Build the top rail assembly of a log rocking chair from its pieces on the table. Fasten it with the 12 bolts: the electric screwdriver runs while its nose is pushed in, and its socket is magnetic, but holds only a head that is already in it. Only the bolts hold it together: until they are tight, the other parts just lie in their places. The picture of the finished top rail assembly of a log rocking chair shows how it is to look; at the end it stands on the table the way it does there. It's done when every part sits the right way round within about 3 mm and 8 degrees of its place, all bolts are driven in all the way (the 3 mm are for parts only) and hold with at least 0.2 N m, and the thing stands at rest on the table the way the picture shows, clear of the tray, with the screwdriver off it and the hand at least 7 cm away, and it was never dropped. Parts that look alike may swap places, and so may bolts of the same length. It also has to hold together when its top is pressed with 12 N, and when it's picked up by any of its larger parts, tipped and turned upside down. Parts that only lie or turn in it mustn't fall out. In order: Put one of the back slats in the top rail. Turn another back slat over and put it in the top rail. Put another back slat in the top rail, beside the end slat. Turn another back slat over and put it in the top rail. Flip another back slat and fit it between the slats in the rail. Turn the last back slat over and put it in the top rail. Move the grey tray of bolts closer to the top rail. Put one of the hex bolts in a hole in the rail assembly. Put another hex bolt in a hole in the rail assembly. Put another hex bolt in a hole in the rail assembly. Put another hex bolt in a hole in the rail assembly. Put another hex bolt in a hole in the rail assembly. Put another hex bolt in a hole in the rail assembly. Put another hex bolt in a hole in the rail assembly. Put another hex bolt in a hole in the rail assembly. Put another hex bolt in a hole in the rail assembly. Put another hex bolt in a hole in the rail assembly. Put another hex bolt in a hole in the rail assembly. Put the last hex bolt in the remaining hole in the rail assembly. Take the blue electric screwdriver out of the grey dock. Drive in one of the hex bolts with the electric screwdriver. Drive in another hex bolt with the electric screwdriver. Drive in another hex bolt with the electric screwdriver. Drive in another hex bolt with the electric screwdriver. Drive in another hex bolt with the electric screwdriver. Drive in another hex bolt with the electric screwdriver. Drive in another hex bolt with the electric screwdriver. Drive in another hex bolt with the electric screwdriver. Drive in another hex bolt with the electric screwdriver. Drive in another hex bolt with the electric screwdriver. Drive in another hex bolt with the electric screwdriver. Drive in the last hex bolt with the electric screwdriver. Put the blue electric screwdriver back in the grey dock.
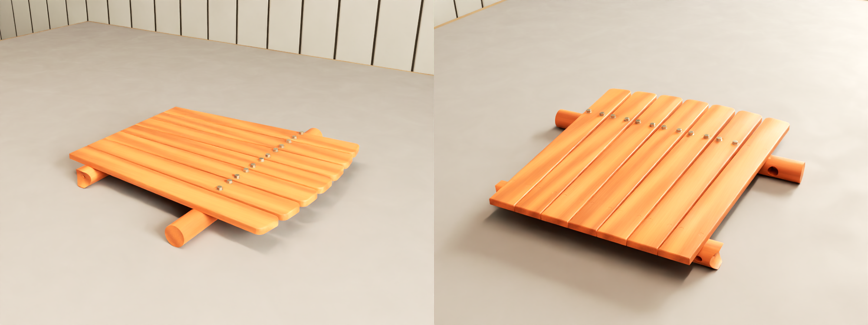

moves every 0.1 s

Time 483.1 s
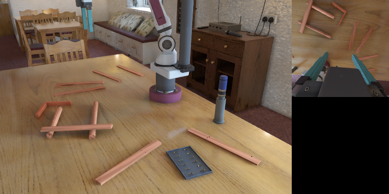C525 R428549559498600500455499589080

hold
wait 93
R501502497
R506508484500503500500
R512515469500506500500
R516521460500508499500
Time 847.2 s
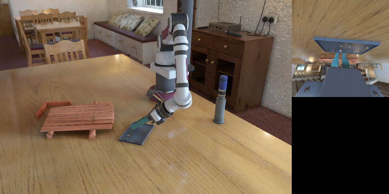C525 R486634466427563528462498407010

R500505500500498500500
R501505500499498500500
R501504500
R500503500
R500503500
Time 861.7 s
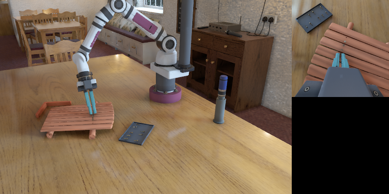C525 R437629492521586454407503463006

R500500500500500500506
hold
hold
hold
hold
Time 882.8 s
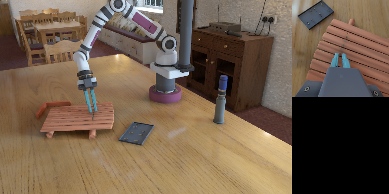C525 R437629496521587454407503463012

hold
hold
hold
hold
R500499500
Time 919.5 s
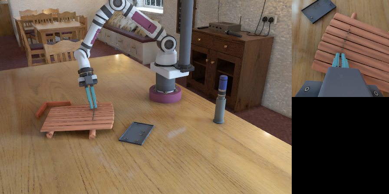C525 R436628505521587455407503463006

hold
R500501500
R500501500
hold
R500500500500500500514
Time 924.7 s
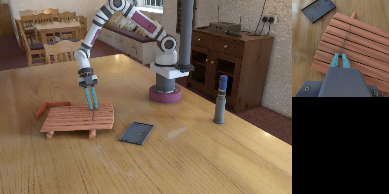C525 R436628505521587455407503463012

R501483500500500500503
R507482496503499503500
R515484491506496506500
R525491484511493510495
R532499479515492513500
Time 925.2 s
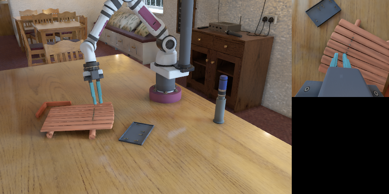C525 R444621499512594467410497457015

R533504478516491514500
R530505480516491514500
R526505483514492513500
R522504485513492511500
R521504486513492511500
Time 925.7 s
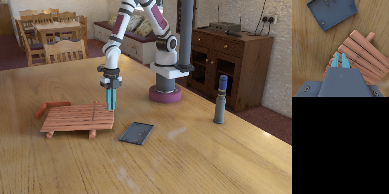C525 R460623488491599495420489441010

R521504486514492513500
R523503484515492514500
R524502482516491515500
R526502480517490516500
R529502478517490517500
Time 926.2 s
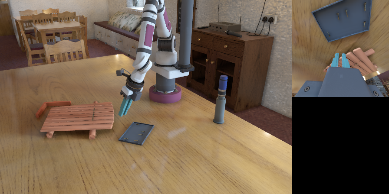C525 R474625477462590520435489425010

R533502475518489518500
R535502474519489517500
R534503476517490515500
R531504480513492512500
R524507485509495508500
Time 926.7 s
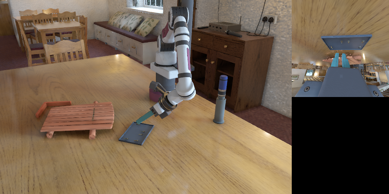C525 R493627464434567534451496413010

R516511490506497505500
R507515495504498502500
R502516498
R500510499
hold
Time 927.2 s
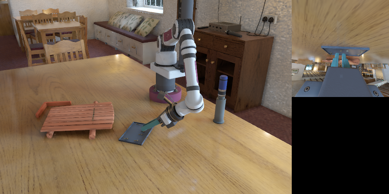C525 R496634462431563536453499412010

hold
hold
hold
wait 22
R500502501
R499505501499499501500
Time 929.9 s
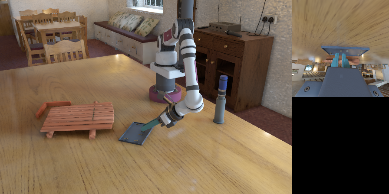C525 R496634462431563536453498412010

R499506501
R499505500
R500504499
R500504499
R499504500
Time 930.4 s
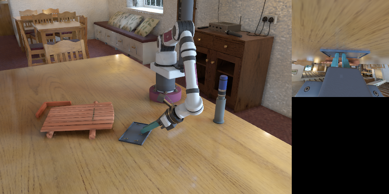C525 R496637462430563535454497411010

hold
hold
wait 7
R500502500500500499490
hold
hold
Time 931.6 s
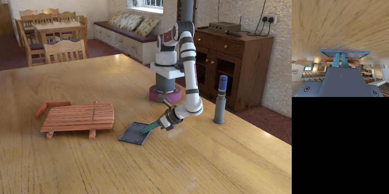C525 R496637462430563535454498411006

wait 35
R500501500
R499493500
R498482501498500499500
R491477508495503495500
R480480517491506491500
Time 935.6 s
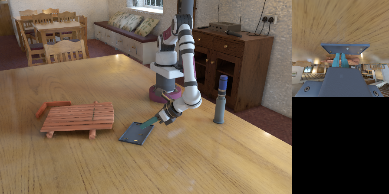C525 R494631464433567533453496412006

R470486524487508488500
R465492527484510485500
R466495528482511483500
R467496527481512482500
R470497524482512482500
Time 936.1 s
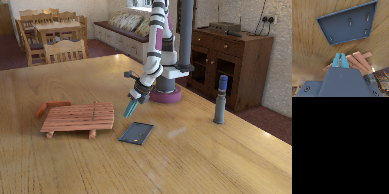C525 R476625478461590518436487425006

R472497522483511483500
R473497519484510485500
R474496518485509486500
R476496517486508487500
R478495516487507488500
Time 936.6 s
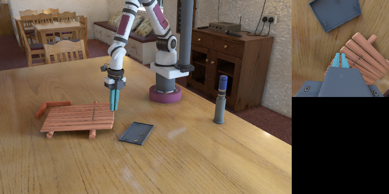C525 R460623490491599494420489442006

R477495517487508488500
R475495518487508487500
R472495520485508486500
R469495522484509486500
R469496522486508488500
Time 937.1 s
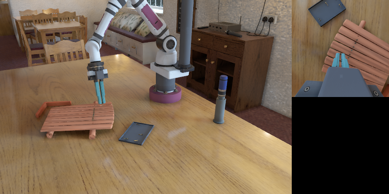C525 R445620501513593467410497457006

R472498519489506490500
R480504514493504493500
R488509509496503496500
R495513504
R498514501
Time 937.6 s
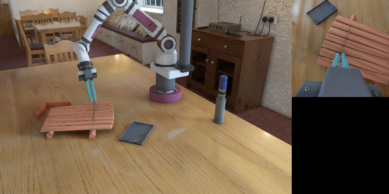C525 R435623509521586454407504464006

R499510500
hold
hold
hold
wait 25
R500502500
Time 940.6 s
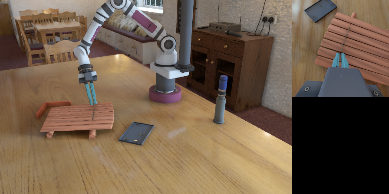C525 R435626509521587455407503464006

R501504500
R501504500
R501504500
R500503500
R500503500
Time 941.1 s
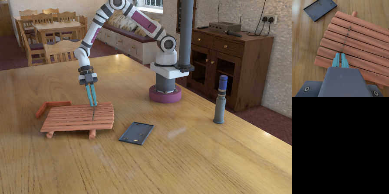C525 R435628508521587455407503464006

R501502500
R501502500
hold
R500501500
hold
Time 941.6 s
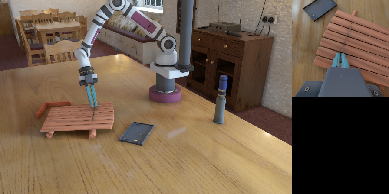C525 R435628508521587455407503464006

hold
hold
hold
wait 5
R500501500
hold
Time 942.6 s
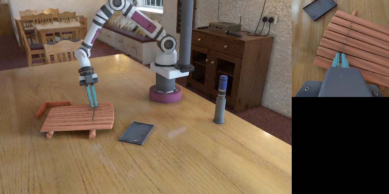C525 R435629508521587455407503464006

R500501500
hold
R500500500499500500515
R500500500499500500506
R500500500500500500500
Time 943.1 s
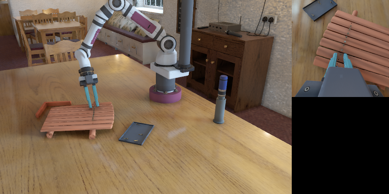C525 R435629509521586454407503464016

hold
hold
hold
hold
hold
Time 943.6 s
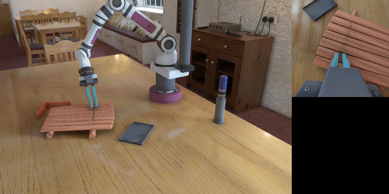C525 R435629508521586454407503464012

hold
hold
hold
hold
hold
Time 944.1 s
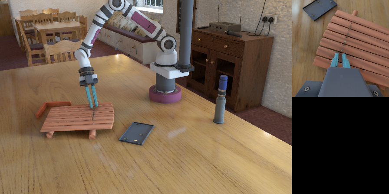C525 R435629508521586454407503464012

hold
hold
hold
hold
hold
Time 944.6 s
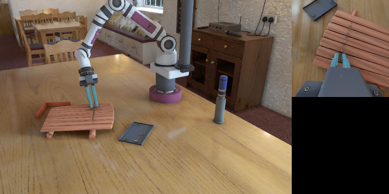C525 R435629508521586454407503464012

hold
R500497500
R500489500
R502482498501499501503
R510482493504497504500
